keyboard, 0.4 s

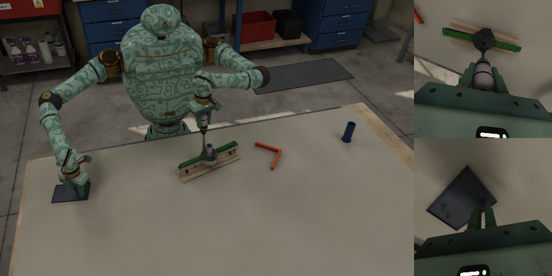R -530 1131 925, 0 100 0, 94 0 -34, 9. L -14 935 1147, 1 100 1, -86 1 -51, 36. Base. Camera 1159, 0 66 75, 100 0 0

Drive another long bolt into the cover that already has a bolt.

L> f4 x10
